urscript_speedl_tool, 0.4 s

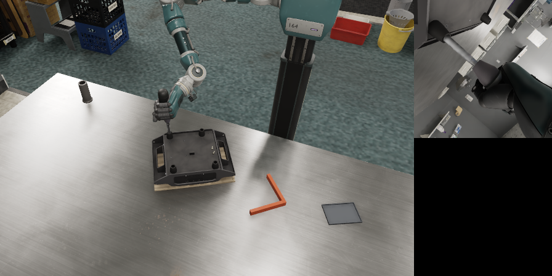R -201 805 916, -97 15 -21, 24 23 -94, 0, tips 37 64 102, 19 34 73, 6 33 73, -9 28 70, -21 27 68. Base. Camera 1010, 0 71 70, 100 -1 0

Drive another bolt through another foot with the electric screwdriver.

speedl(in_tool([0.000, 0.000, 0.000, 0.00, 0.00, 0.00]), a=5)
rq_move(255)
set_thumb([0.000, 0.000, 0.000])
set_index([0.000, 0.000, 0.000])
set_middle([0.000, 0.000, 0.000])
set_ring([0.000, 0.000, 0.000])
set_little([0.000, 0.000, 0.000])
set_base([0.000, 0.000, 0.000])
